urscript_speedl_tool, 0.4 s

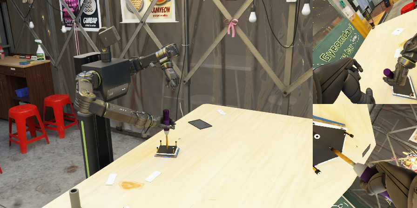R 59 687 1671, 93 31 -17, 13 15 98, 0, tips 12 39 102, 18 43 103, 4 38 101, -10 41 103, -23 39 91. L 55 491 1729, 1 100 0, -43 0 90, 30, tips 13 -10 91, 13 -69 91, 6 -37 62, -9 -34 55, -18 -33 50. Base. Camera 837, -1 31 95, 100 5 0

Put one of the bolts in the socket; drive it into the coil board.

speedl(in_tool([0.004, -0.003, -0.002, 0.00, 0.00, 0.00]), a=5) # right
rq_move(254) # right
set_thumb([0.000, 0.000, 0.000]) # right
set_index([0.000, 0.000, 0.000]) # right
set_middle([0.000, 0.000, 0.000]) # right
set_ring([0.000, 0.000, 0.000]) # right
set_little([0.000, 0.000, 0.000]) # right
speedl(in_tool([0.000, 0.000, 0.000, 0.00, 0.00, 0.00]), a=5) # left
rq_move(159) # left
set_thumb([0.000, 0.000, 0.000]) # left
set_index([0.000, 0.000, 0.000]) # left
set_middle([0.000, 0.000, 0.000]) # left
set_ring([0.000, 0.000, 0.000]) # left
set_little([0.000, 0.000, 0.000]) # left
set_base([0.000, 0.000, 0.000])
